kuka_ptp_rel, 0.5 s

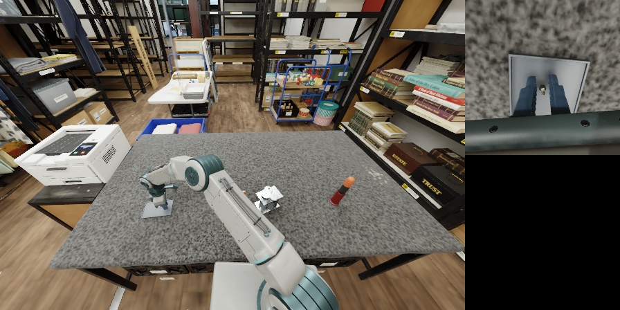R joints -40 66 26 66 -29 54 -40, 444 526 15, 0 0 -100, -94 -34 0, 15. Torso joints 505. Base. Camera 7 153 765, 75 2 -66, 3 -100 0

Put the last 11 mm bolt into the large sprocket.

PTP_REL {A1 -1.07, A2 -0.51, A3 -2.14, A4 0.15, A5 2.38, A6 -0.62, A7 -1.17}
GRIP(0.0)
SET_torso({t1 1.0})
